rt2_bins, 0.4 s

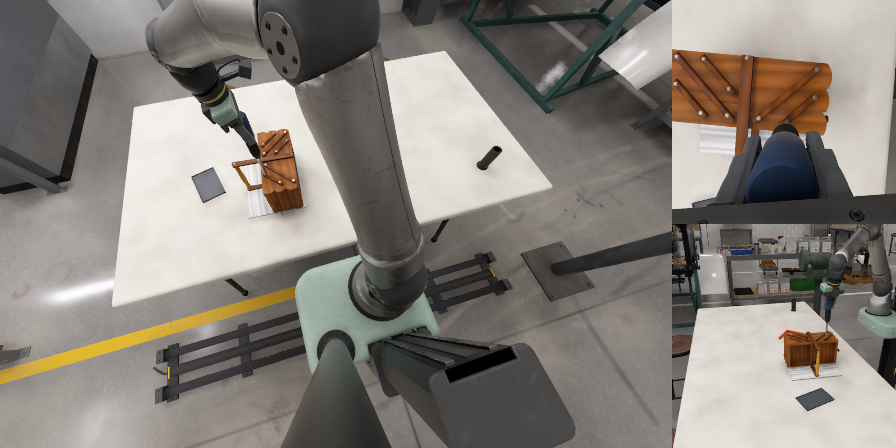R 494 231 340, 2 -23 -97, -99 -11 0, 34. Base. Camera -10 134 789, 39 -11 -91, -28 -96 0

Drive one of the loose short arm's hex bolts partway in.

0 131 125 127 128 128 128 199 128 128 128
